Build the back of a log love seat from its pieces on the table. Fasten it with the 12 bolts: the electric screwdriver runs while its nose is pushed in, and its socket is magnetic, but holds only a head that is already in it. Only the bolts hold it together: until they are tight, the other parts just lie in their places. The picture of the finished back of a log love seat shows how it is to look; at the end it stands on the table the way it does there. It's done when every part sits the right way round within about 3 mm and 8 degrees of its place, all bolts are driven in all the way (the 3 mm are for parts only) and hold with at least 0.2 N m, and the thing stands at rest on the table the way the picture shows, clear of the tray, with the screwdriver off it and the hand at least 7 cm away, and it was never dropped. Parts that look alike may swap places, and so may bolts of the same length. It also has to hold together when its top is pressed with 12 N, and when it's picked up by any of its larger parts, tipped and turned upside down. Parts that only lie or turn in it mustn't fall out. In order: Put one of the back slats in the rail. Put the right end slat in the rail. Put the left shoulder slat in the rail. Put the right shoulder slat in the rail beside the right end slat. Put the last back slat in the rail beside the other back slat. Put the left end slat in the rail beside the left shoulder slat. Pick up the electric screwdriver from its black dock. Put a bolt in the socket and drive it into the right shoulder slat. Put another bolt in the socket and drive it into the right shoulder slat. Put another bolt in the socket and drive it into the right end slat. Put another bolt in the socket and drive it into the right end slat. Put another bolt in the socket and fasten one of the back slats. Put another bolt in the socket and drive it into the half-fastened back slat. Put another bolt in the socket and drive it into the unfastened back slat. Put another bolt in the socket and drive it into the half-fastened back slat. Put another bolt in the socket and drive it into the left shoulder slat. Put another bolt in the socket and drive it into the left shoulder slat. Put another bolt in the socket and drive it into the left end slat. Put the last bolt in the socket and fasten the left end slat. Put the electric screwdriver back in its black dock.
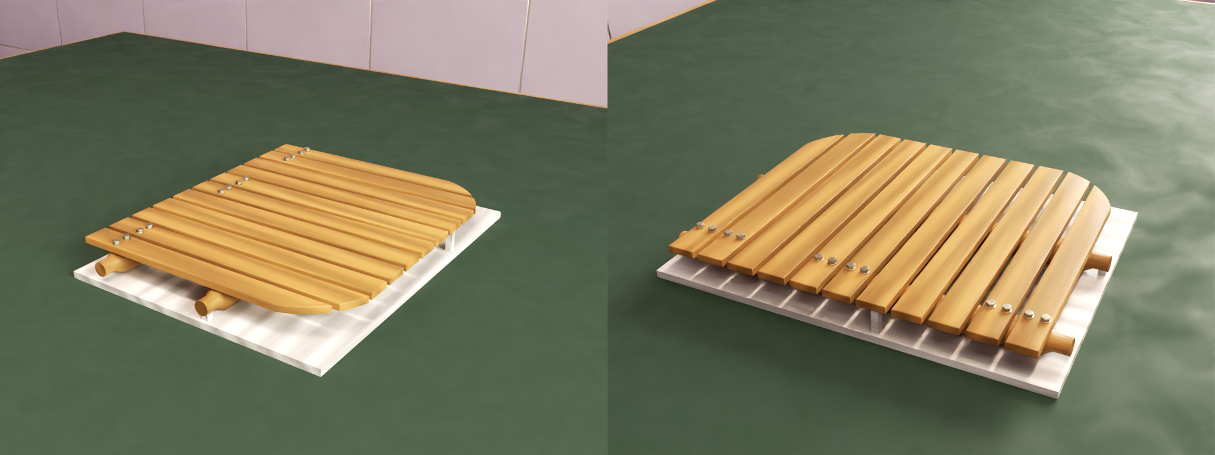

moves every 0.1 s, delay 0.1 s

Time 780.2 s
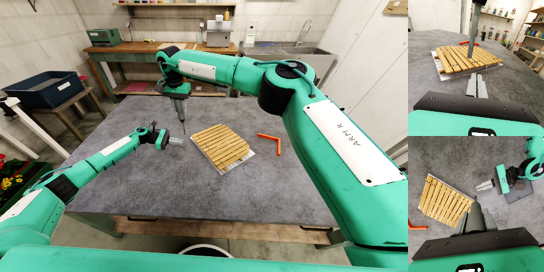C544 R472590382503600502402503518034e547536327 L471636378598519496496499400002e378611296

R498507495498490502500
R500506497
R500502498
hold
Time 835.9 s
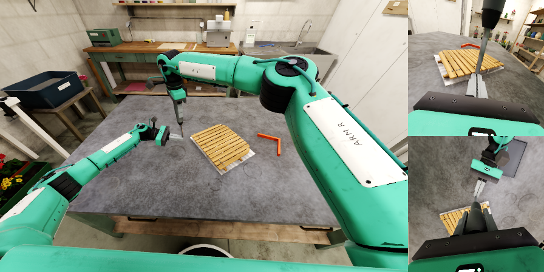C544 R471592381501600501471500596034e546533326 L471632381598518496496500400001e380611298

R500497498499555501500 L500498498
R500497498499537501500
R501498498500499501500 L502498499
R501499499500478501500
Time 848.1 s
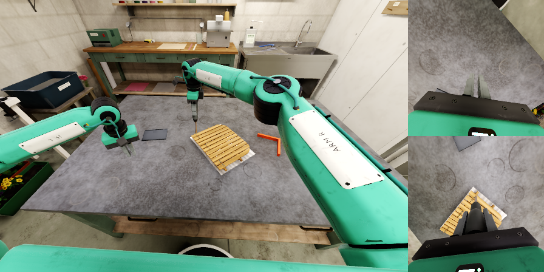C544 R487604402500600501511499599034e545545328 L423616341501600500412501453010e351572282

hold
hold
hold
hold
hold
R501501498
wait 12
R501499498
R501497498
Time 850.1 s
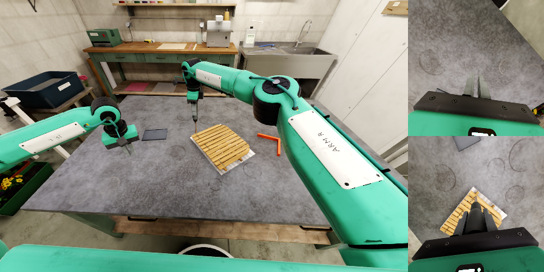C544 R487604402500600500511500599034e545545328 L423616341501600500412501453010e351572282

R501496498
hold
hold
R501498497
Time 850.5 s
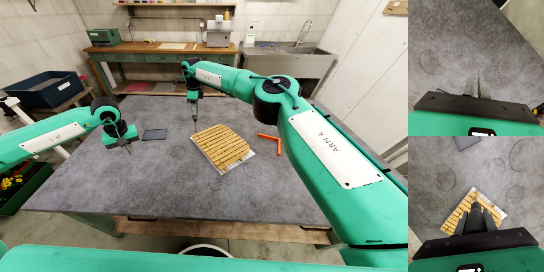C544 R487603402500600500511500599034e545545328 L423616341501600500412501453010e351572282

R501499498
R502500498
R502500498
R502500498
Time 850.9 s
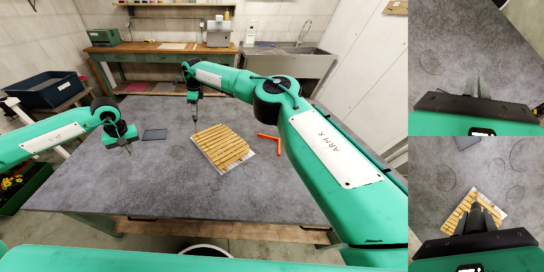C544 R487604402500600500511500599034e545545328 L423616341501600500412501453010e351572282

R501500498
R501500498
hold
hold
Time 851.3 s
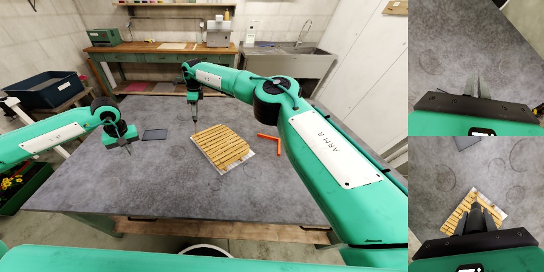C544 R487605402500600500511500599034e545545328 L423616341501600500412501453010e351572282

hold
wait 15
R502499498
R502500498
R501501498
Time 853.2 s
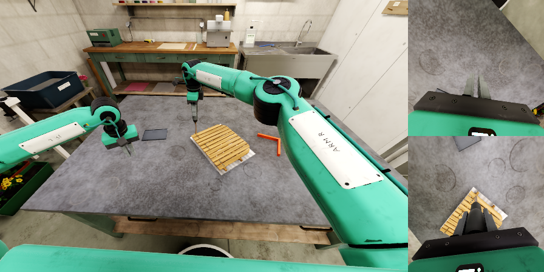C544 R487605402500600500511500599034e546545328 L423616341501600500412501453010e351572282

R501501499
R501500498
R501500498
hold
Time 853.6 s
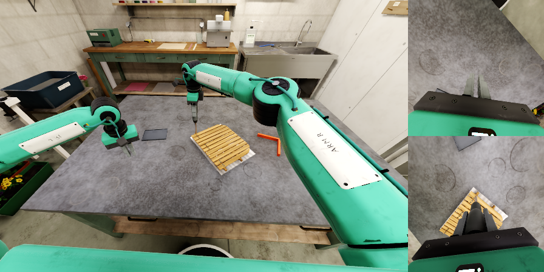C544 R487606402500600500511500599034e545546328 L423616341501600500412501453010e351572282

hold
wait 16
R502501498
R502502498
R501503498
